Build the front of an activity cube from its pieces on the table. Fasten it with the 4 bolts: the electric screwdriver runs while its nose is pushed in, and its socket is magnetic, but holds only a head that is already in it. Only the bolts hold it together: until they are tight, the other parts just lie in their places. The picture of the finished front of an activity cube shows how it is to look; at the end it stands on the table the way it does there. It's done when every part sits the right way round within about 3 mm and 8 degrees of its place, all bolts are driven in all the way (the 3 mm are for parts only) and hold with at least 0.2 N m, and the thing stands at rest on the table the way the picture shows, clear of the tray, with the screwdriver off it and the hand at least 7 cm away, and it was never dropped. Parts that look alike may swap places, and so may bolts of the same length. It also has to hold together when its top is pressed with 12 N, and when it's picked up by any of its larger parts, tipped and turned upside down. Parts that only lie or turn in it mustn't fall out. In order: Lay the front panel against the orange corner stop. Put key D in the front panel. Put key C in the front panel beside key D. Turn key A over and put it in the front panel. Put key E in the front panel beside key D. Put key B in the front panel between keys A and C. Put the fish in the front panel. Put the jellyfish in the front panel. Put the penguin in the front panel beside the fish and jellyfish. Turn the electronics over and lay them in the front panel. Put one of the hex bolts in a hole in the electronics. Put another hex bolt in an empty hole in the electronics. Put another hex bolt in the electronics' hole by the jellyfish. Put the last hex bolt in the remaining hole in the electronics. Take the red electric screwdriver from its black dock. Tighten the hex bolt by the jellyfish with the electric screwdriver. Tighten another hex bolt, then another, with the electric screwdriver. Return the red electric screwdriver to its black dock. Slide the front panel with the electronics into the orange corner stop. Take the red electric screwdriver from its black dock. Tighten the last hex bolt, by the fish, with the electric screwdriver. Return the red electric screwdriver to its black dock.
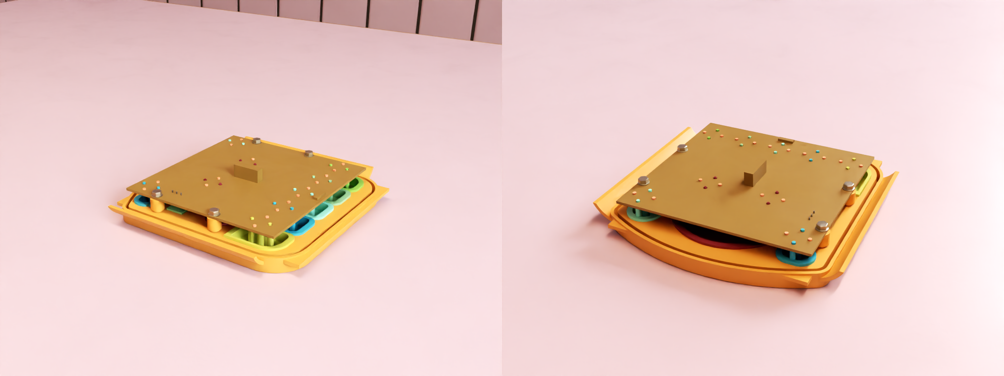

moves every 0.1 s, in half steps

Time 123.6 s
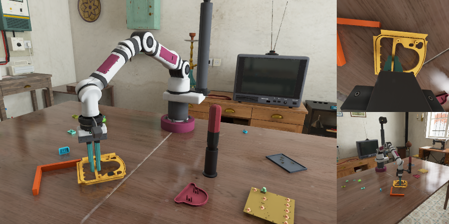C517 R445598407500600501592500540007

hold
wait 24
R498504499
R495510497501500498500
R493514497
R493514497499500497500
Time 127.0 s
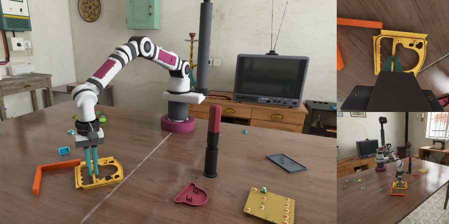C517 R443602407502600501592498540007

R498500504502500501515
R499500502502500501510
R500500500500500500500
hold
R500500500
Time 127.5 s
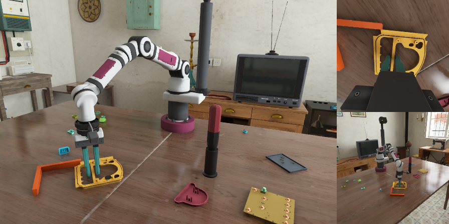C517 R443602407502600501592498540017

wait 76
R500490500
R500474500500500500511
R491452509500498500500
R477436520500496500500
R457442535500494500500
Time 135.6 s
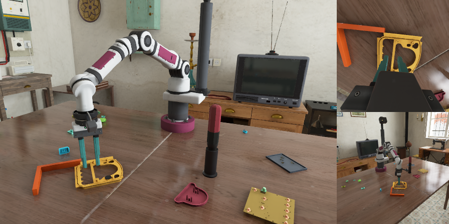C517 R440593409501600501591499541028

R439458551500490500500
R429472564502488501500
R424478568502488501500
R422484568502488501500
R422488568502488501500
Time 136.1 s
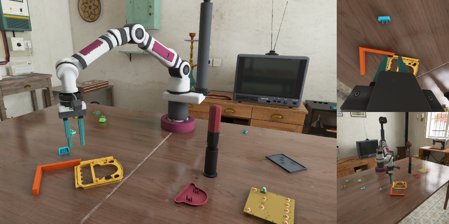C517 R423585425501600500587499550028

R424492568501488503500
R427496567501488503500
R435512560501490503500
R443532551502492501500
R461540532502494501500
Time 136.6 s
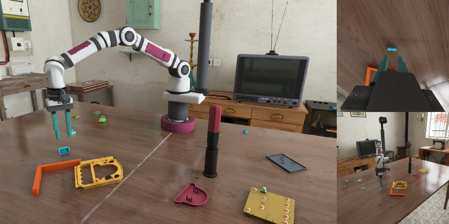C517 R405587442501600500582499558028

R478538514
R492524503499498502500
hold
R500502500
hold
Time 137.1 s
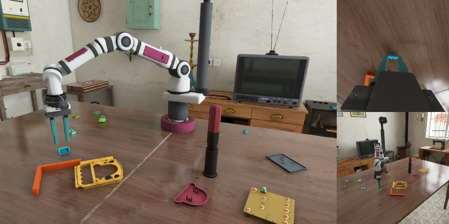C517 R403592444501600500580499559028

hold
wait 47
R503502499
R507508494
R513514486
R518520480
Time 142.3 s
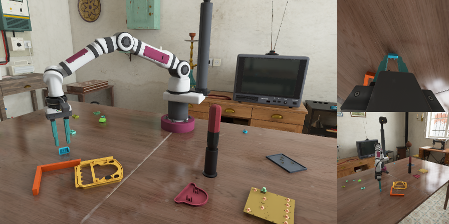C517 R404594442500600500580499559028

R519520478
R513520486
R506516496
R498510504
R493504506
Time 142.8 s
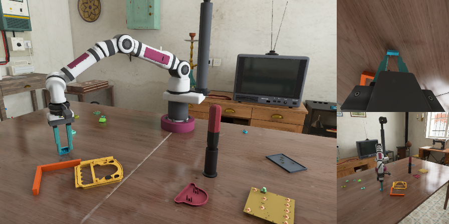C517 R406598440500600501580499560028

R492502507
R495500506
hold
R497498501
R497494503
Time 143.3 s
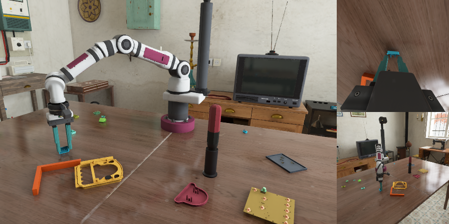C517 R405598441500600500580499559028

R494490508
R490490517
R484490526
R481492527
R480492524
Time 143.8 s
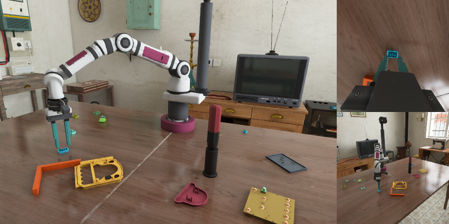C517 R403596445500600500580500560028

R486492516502502501500
R491492509
hold
hold
hold
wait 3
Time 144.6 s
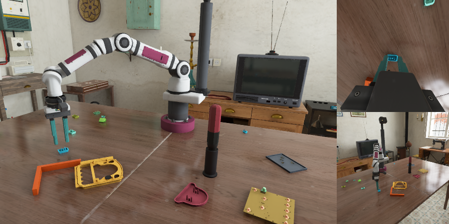C517 R400594448500600501581499559028

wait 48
R503506495
R508512488500498500500
R510520489
R506524492
R504522495
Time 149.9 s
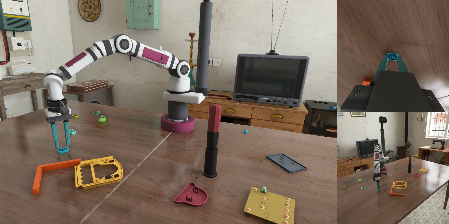C517 R401598446500600501580499560028

R502516496
R501510498
hold
hold
hold
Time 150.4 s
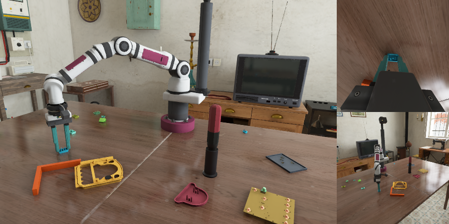C517 R402600445500600501580499560028

R500500500498500499485
hold
hold
hold
hold
R500500500500500500496
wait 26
R500498500
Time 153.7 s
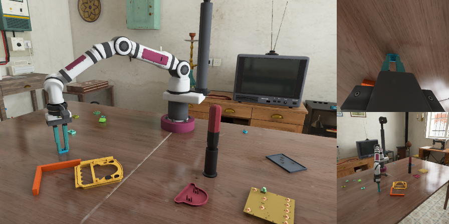C517 R402600446500600500580500560016

R500484500500498500500
R503466499500494500500
R510458492502474501500
R519458482502450501500
R527466475501434498500
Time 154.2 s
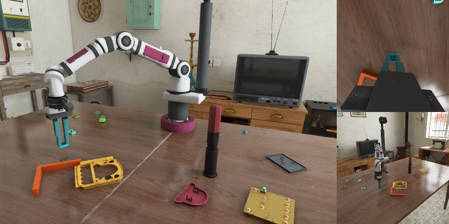C517 R403594444499600500572500570016

R534478469501430498500
R535488468500428500500
R533492467500428500500
R530492470501428498500
R528494469501428498500
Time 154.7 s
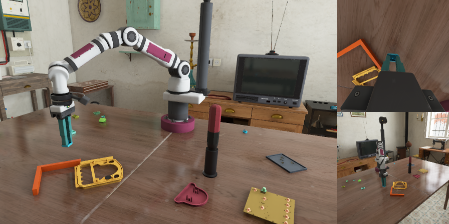C517 R412589435500600500509500600016

R527496471500428500500
R529498471500428500500
R530498474500428500500
R532498473500430500500
R532496473500430500500
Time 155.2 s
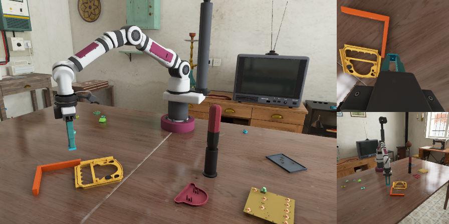C517 R419588428500600500446500584016

R530496474500428500500
R528496473501428498500
R529496471500428500500
R528498469500428500500
R529500465500428500500
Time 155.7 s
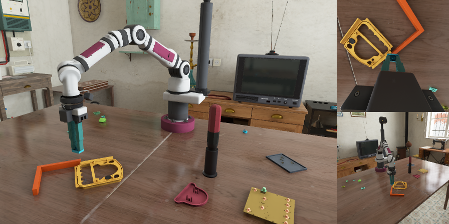C517 R426587421500600500408500540016

R531502466500428500500
R532506469500428500500
R530514470500432500500
R526526472500438500500
R517532482498454499500
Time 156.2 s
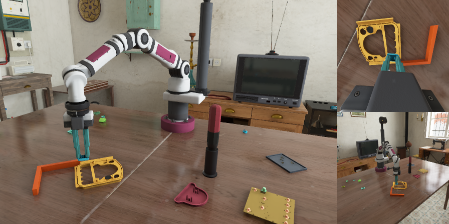C517 R434590412500600501404501472016

R506534492498472499500
R501522498
hold
hold
R500500500500500500500
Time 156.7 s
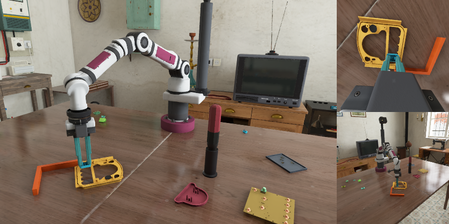C517 R435595410501600500408501461016

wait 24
R499502502
R500506500
R502508501
R502510501
R500510500
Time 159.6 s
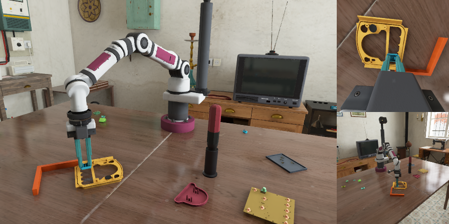C517 R435596411501600500408501460016

R500510500
R500510500
R500508500
R501506498
R500506500
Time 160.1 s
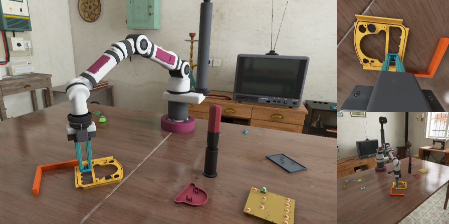C517 R435599411501600500408501461016

R498506499
R498506499
R500504500
hold
hold
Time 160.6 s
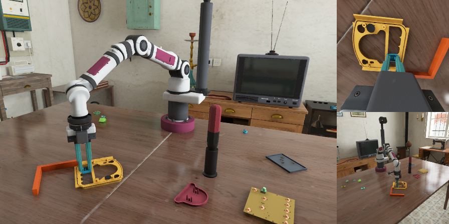C517 R435600410501600500408501461016

R501502498500500500515
R501502498500500500506
hold
hold
hold
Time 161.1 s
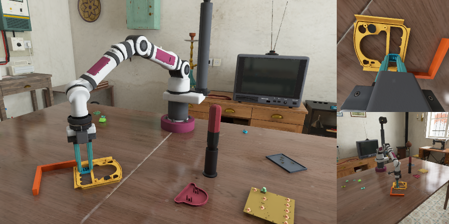C517 R435600410500600500408500461022

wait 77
R500494500
R500478500
R494458508500504500505
R484444526500514500500
R471444548502522501500
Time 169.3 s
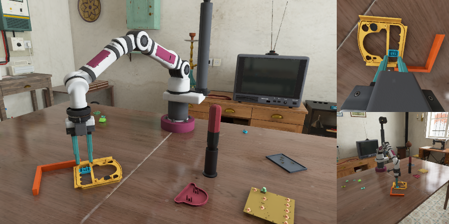C517 R434592413500600500407500465027

R456460570502526501500
R448476584500528500500
R447486590500532500500
R446488592503534499500
R445492594503534499500
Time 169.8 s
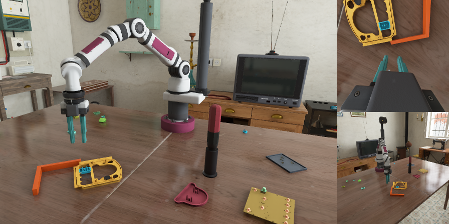C517 R423586431500600499401500487027

R442494592502534501500
R441494594502536501500
R439492593502536501500
R439494593503536499500
R442494592503536499500
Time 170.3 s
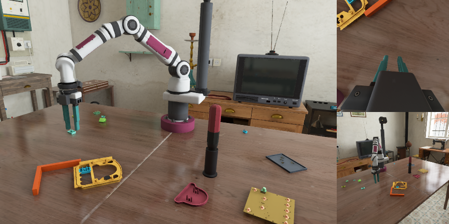C517 R409583455500600499402500519027

R445496594502534501500
R446500592502534501500
R444506593502532501500
R444518587502530501500
R454534576502526501500
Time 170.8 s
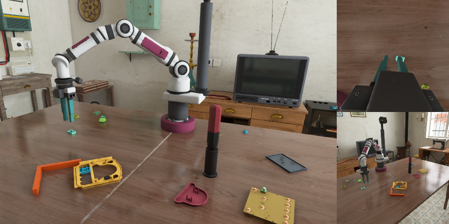C517 R393584481501600499413501549027

R467544557501522503500
R481544531501514503500
R491532509
R497516501
R500504500
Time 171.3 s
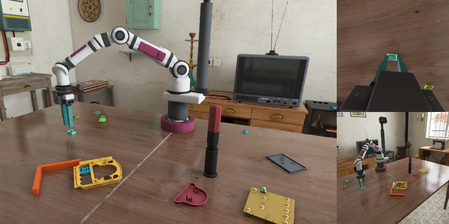C517 R389593489500600500419500558027

hold
hold
hold
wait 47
R502504501
R506514507
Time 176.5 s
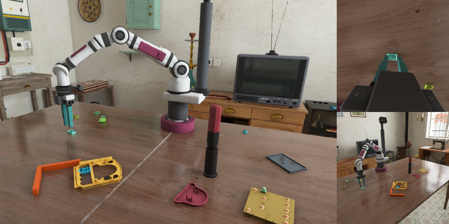C517 R389594489500600500419500558027

R508522510
R507528508
R506528505
R505522503
R503512499
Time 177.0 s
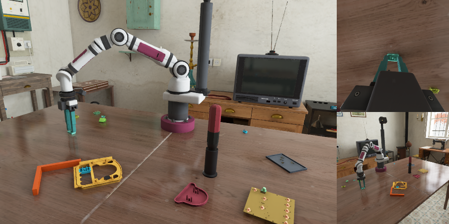C517 R391600491500600500419500558027

hold
hold
R498500499500500500486
hold
R500500500
hold
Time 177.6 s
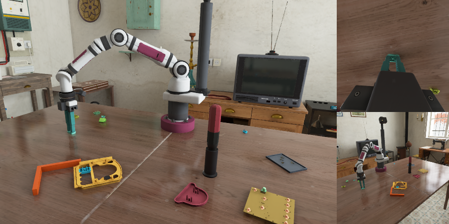C517 R391600490500600500419500558017

hold
hold
R500500500500500500495
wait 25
R500490500
R500474500500502500500
R507458490500512500500
R518448471500528500500
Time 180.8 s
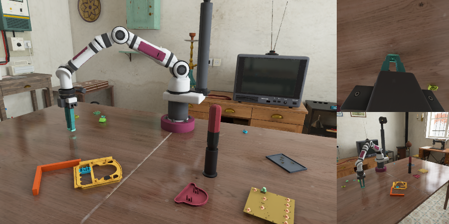C517 R391595490500600500421500561016

R532452446499542497500
R541466426499552497500
R547480418498556499500
R546488415498556499500
R545492417498556499500
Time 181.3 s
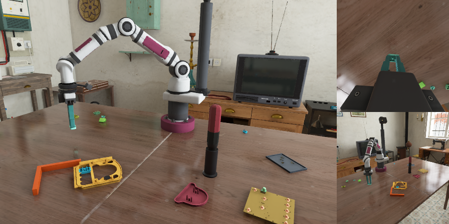C517 R401587472499600501455499589016

R545494417498556499500
R546494420496558498500
R548494421496558498500
R548494421498558499500
R545494417499558497500
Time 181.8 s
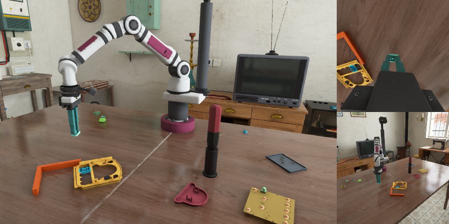C517 R413585450499600501506499600016

R545496417496560498500
R547498414496560498500
R547498414498560499500
R546502411498562499500
R546504406497562501500
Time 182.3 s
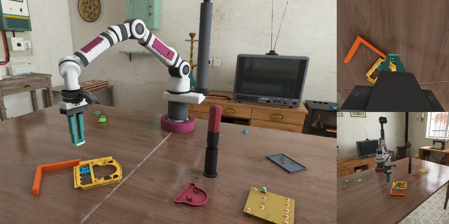C517 R424584428500600502557499582016

R551508405496562498500
R551516409496558498500
R545530422497554501500
R534540445497542501500
R521542470497526501500
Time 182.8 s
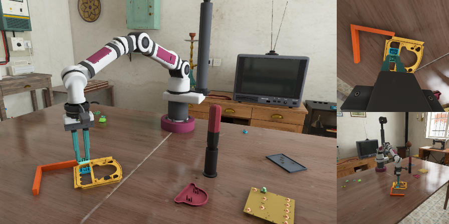C517 R435589408500600502588499547016

R508532488498512499500
R502516496498504499500
hold
hold
hold
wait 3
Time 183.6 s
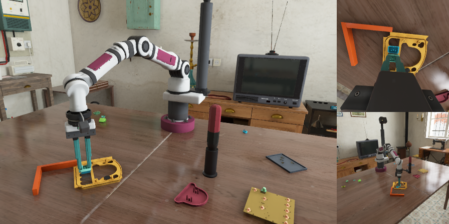C517 R437594406500600501592500540016

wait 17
R500502500
hold
R501504498
R500508496
R500510496
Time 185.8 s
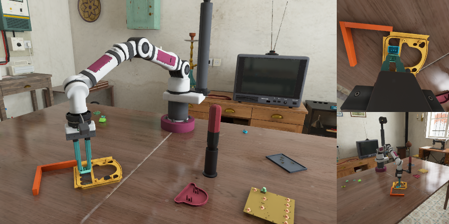C517 R437596405500600501592499540016

R502508496
R501508498
R500510500500502500500
R499510502
R499508502
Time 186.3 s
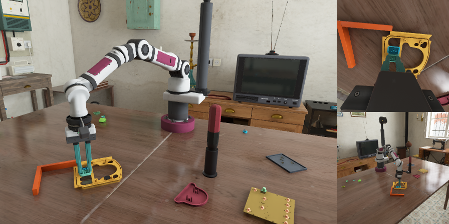C517 R437598405500600501592500539016

R500506500
R500506500
R500506500
hold
hold
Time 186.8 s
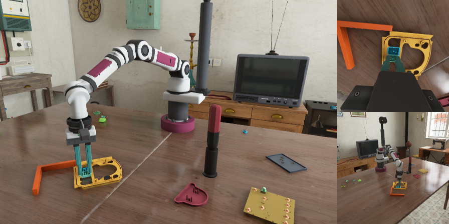C517 R437599405500600501592500539016

R500502500500500500515
R500502500500500500506
hold
hold
hold
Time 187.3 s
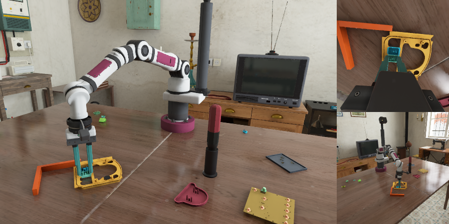C517 R437600405500600501592500539022

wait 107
R500492500
R500474500500498500500
R494458513500488500524
R488446536497470501500
R482446562497456501500
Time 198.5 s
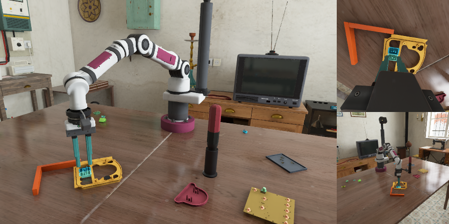C517 R436592408500600499588501548026

R480456586497450501500
R481470599497446501500
R482482606499444502500
R480488610498442504500
R478490609498442504500
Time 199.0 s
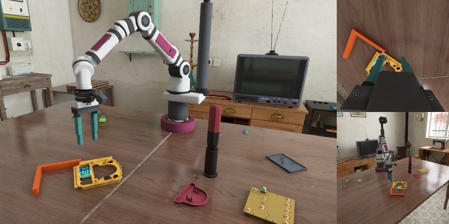C517 R432585430499600495559505581046

R478490604500442504500
R480488596500444504500
R482488591500446504500
R482492591500448504500
R481494588500450504500
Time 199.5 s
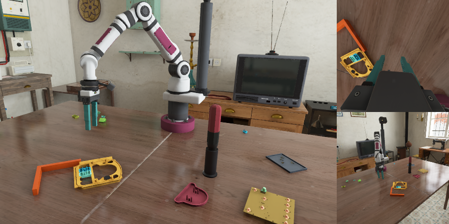C517 R427581458499599490508510599046

R484496587499450506500
R486496586501450507500
R486498582501452507500
R484498581501452507500
R483500580499454506500
